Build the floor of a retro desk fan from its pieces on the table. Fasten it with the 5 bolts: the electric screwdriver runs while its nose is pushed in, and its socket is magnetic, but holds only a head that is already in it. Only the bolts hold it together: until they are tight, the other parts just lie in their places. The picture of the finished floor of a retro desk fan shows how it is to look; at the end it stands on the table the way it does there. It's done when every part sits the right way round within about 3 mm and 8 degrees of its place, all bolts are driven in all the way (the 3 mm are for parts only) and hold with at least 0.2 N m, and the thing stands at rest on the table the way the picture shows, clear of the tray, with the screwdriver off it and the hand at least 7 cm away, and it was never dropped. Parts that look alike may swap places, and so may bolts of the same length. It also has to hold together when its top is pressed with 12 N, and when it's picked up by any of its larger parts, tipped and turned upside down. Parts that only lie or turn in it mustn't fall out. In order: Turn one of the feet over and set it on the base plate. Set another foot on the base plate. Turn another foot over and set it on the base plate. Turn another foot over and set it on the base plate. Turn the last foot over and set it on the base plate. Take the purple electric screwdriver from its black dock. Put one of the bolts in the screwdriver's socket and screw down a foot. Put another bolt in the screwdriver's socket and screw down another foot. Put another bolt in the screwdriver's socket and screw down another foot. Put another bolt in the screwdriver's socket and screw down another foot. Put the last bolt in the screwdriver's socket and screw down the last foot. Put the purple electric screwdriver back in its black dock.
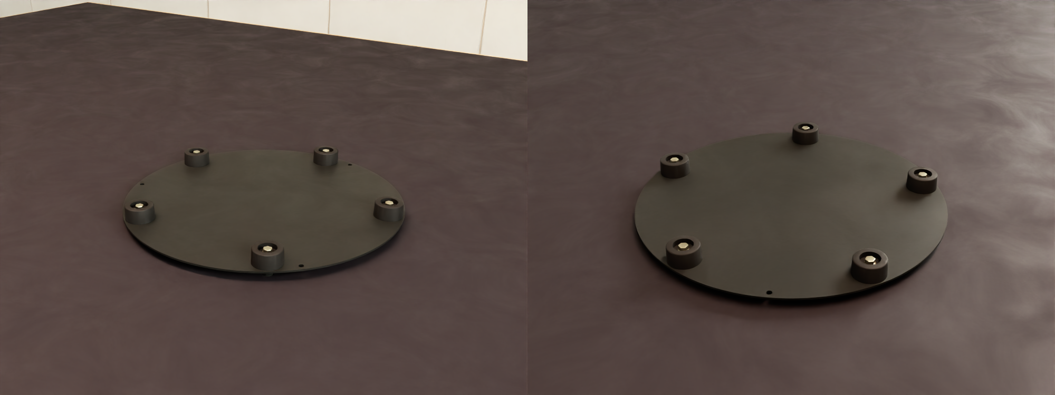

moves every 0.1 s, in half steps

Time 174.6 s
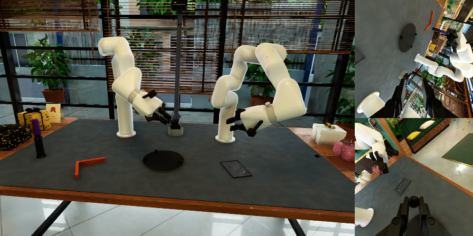C515 R489562475579551465442541429019e413485582 L564569480420544541447416488033e596492544

R496532502497484540500 L599532526472512487500
R495534503499482541500 L596532527472514487500
R496534505499482541500 L596528527472514487500
R493532502500480540500 L600528528472514484500
R495534503499478538500 L599528526473516485500
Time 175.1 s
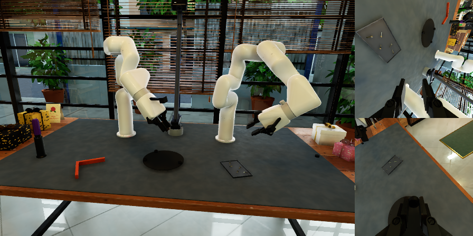C515 R488570475562575476444521420019e421485581 L588576486430562536438423513033e597490551

R493534502499476538500 L601530526473518485500
R492536503500476537500 L602528529476516485500
R490536502500474537500 L600526531476516485500
R493540502499470538500e563516491 L602528532477518483500
R493544502499468536500 L597524528476520482500
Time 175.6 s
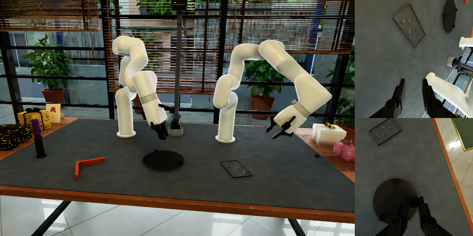C515 R485582476533593488464501407019e434487578 L618585495447580529433439543033e597489555

R493548505500464534500 L601524526476520482500
R490548505501460533500 L601524526477520483500
R492552506504456529500 L600524525479520482500
R490554502503452527500 L597522522479520482500
R487562502503448524500 L601524521480522480500
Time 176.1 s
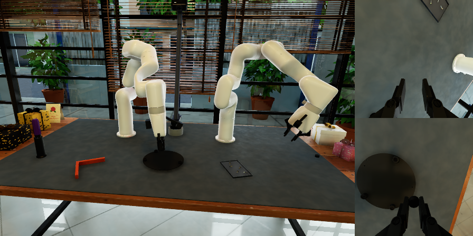C515 R483596477509600498506497400019e449494573 L646591502465592520436461566033e599488558

R490562502502448520500 L600528522482520482500
R489564504501448514500e533526480 L597532525482520482500
R496558505501458508500 L600534528482520482500
R496548502500478503500 L595536524483522480500
R498534499 L596538527483520480500e532510506
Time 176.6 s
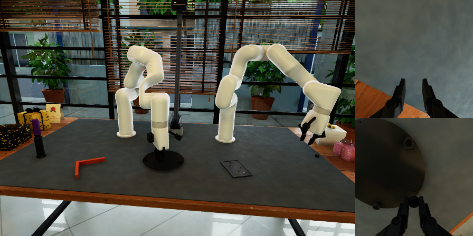C515 R481611478499600501540501408019e456500568 L673600509484598509446483582033e604490558

R500522500 L594544525486522480500
R503510500 L590546524486520480500
L579544518487518481500
R500500500 L562542516490514487500
L532540506494508492500
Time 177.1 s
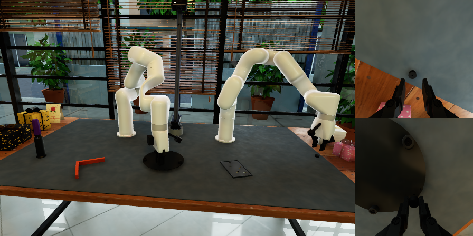C515 R481613478500600500540500408019e457501567 L693611515498600501459499591033e615494558

L510534501
L501524498
L500512497
hold
hold
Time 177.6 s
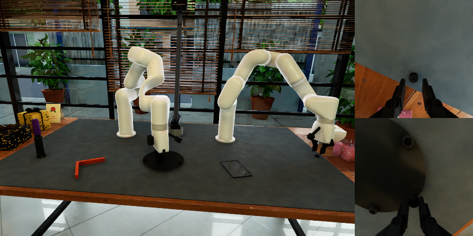C515 R481613478500600500540500408019e457501567 L694616515500600500459500591033e617496557

hold
hold
L500500500
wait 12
R500502500
R500506500
R498510499
R498510499
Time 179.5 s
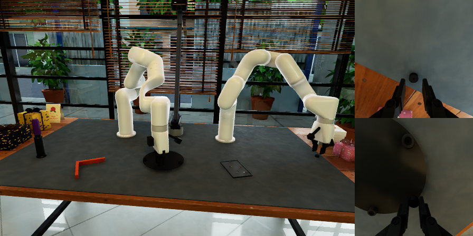C515 R481615478500600501540501408019e457502567 L694616515500600500459500591033e617496557

R500510497
R500510500
R500510500
R500510500
R500510500500498500500
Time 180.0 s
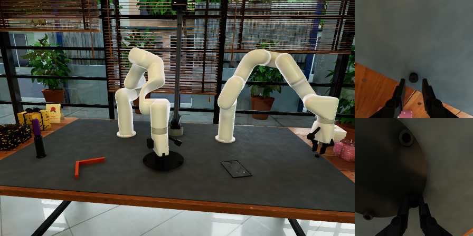C515 R481618478500600500540500408019e458503566 L694616515500600500459500591033e617496557

R500508500
R500506500
R500506500
R500500500
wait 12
L500506500
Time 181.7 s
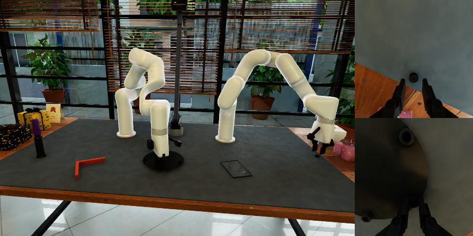C515 R481618478500600500541500409019e459503565 L694616515500600500459500591033e617496557

L498514499
L498520499
L498520499
L500516500
L500512500
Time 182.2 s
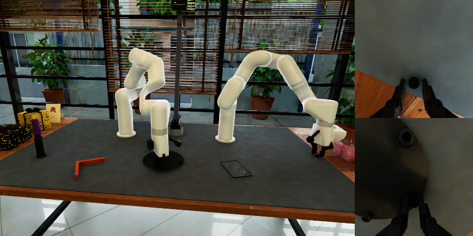C515 R481618478500600500541500409019e459503565 L694620515500600500459500591033e619498556

L500506500
hold
L500500500
L500500500500500500467
hold
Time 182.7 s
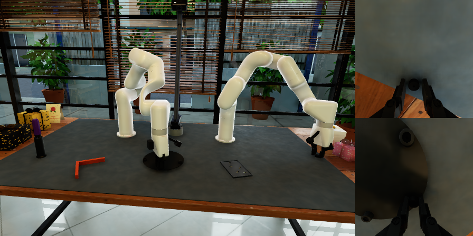C515 R481618478500600500541500409019e459503565 L694621515500600500459500591029e620498556

hold
hold
hold
hold
hold
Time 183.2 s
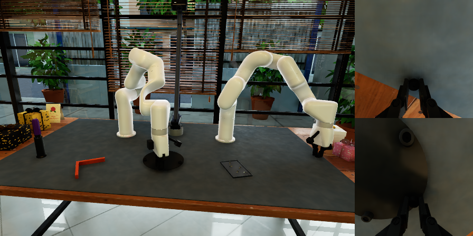C515 R481618478500600500541500409019e459503565 L694621515500600500459500591020e620498556

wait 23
R500500500500500500515
R500500500500500500504
hold
hold
L500492500
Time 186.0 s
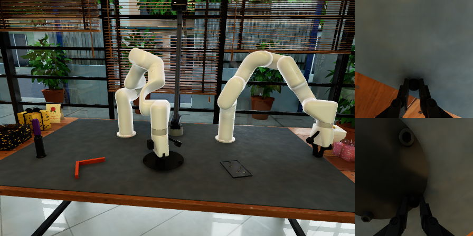C515 R481619478500600500541500409024e459503565 L694621515500600500459500591020e620498556

L498476499
L485460495503496503500
L455454488505490510500
R500494500 L425452480508484515500
R500476500 L412452477511482518500
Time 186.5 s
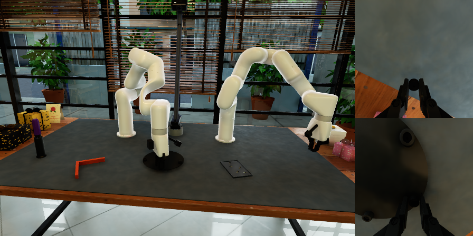C515 R481618478500600500541500409024e458503565 L682610512493600504451493587020e612493558

R501458498498506496504 L407452476516480519500
R503446500495518485500 L403458478517480520500
R502446504494526476500 L405462476516480519500
R500448500493532471500 L399464477517480520500
R499458502493532468500 L399466477518480518500
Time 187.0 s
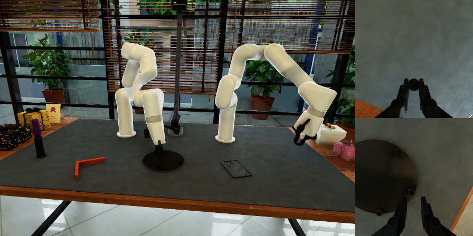C515 R481604478518598493520490403028e448495570 L656599506475596515439472574020e602489559

R499460502495532466500 L397470475518480518500
R502456501497532466500 L399470474518480518500
R502456501499532465500 L397472473520480520500
R503458503500530466497 L401472474521480518500
R500458500501530464500 L399474474521480518500
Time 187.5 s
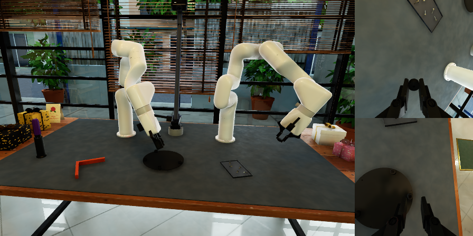C515 R482592478545588482486487402027e434488576 L629591499457587525433450555020e597488558

R504458501503528463500 L400474475523482517500
R501458498504528461500 L396474477523482517500
R504454498504526461500 L395476478523482517500
R502456501507524464500 L402476476523482517500
R500456500508524462500 L401472474524484515500
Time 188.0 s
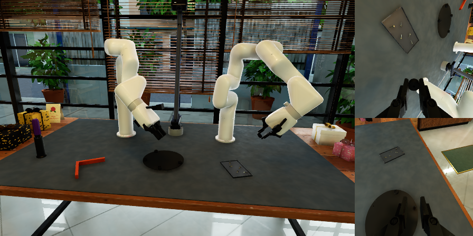C515 R482580478567569472459502409025e423485580 L601584493440573533434432531020e595488555

R500456500510522461500 L403470475524484515500
R500454500510520458500 L403468475524484515500
R500454500512520458500 L403470475525486514500
R499458502514518459500 L404470473525486514500
R497454500512516458500 L401468474525486514500
